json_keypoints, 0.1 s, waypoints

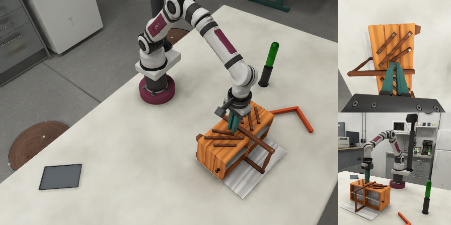R 442 -89 174, 0 0 -100, -96 26 0, 6. Camera 645 -603 921, -44 45 -78, 77 64 -6
{"arm": {"points": [442.2, -88.4, 294.0, 454.6, -92.2, 174.0, 429.5, -85.3, 174.0]}}

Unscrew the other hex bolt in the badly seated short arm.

{"arm": {"points": [442.0, -87.6, 294.0, 454.0, -85.1, 174.0, 429.8, -91.3, 174.0]}}
